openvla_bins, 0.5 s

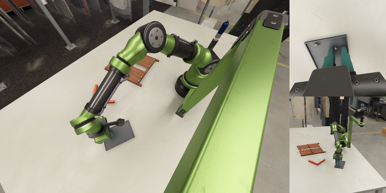R -176 181 480, 1 47 88, -41 -80 44, 18. Camera 528, 0 -48 -88

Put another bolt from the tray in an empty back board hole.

115 150 93 128 128 128 48
